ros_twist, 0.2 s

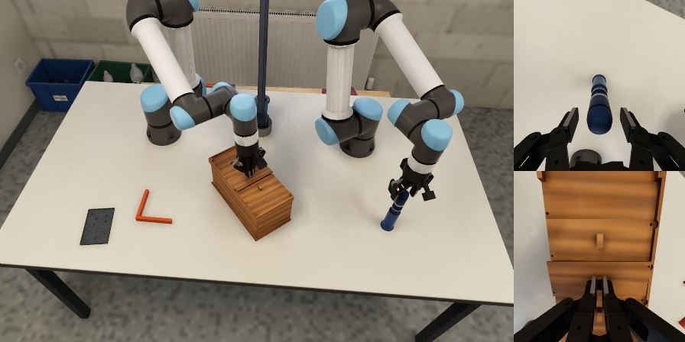R 384 -12 181, 7 7 -100, 63 -78 -1, 7. L 454 496 202, 0 -1 -100, 34 -94 1, 60. Camera 1195 72 1197, -62 -5 -78, -8 100 0

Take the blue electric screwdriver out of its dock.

right_twist: {linear: {x: -0.003, y: -0.005, z: -0.007}, angular: {x: 0.00, y: 0.00, z: 0.00}}
right_gripper: {position: 0.000}
left_twist: {linear: {x: 0.001, y: -0.001, z: -0.082}, angular: {x: 0.00, y: 0.00, z: 0.00}}
left_gripper: {position: 0.060}
